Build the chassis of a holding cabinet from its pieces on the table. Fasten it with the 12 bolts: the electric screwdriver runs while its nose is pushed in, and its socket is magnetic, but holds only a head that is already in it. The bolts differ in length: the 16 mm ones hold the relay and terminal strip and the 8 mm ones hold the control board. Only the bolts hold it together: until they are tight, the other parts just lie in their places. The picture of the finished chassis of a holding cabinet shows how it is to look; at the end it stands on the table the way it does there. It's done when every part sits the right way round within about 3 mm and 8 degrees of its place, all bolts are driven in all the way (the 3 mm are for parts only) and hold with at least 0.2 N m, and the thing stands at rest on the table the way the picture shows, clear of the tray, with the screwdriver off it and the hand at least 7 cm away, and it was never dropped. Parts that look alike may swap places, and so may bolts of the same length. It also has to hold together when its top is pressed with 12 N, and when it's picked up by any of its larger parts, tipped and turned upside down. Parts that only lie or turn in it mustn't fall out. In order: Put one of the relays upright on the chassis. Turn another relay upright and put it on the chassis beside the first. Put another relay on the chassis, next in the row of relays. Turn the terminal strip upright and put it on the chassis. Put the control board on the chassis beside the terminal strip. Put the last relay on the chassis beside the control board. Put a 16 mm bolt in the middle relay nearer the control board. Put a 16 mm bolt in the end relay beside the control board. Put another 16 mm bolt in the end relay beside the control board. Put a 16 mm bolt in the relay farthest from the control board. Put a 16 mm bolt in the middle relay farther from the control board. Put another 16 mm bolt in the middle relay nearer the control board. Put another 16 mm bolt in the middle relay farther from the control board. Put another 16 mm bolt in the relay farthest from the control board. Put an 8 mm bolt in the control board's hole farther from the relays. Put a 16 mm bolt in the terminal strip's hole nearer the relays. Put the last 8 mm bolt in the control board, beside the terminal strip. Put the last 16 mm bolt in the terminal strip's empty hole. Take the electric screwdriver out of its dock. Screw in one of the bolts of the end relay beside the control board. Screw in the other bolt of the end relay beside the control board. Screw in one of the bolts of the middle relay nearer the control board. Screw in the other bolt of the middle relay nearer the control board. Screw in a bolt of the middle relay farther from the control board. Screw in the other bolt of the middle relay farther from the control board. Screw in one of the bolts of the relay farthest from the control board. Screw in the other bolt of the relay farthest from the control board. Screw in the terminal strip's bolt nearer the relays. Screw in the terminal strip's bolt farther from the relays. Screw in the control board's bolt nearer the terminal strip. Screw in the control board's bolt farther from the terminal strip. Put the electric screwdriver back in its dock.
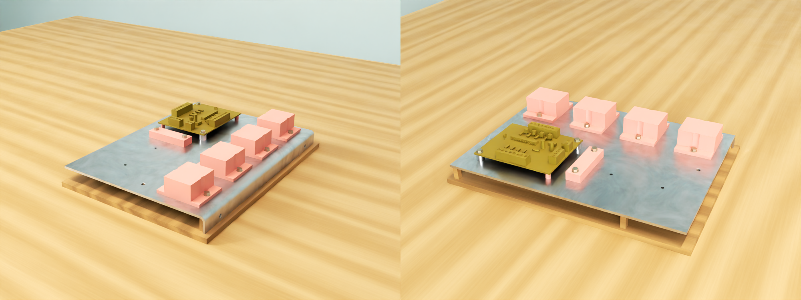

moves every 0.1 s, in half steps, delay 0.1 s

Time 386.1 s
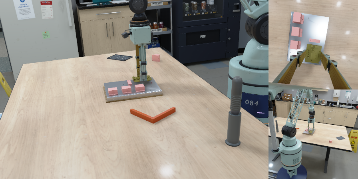C522 R502621595500600500483500599068e557431590

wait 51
R500502500
R500506500
R501510498
R501510498498500499500
R501508498
hold
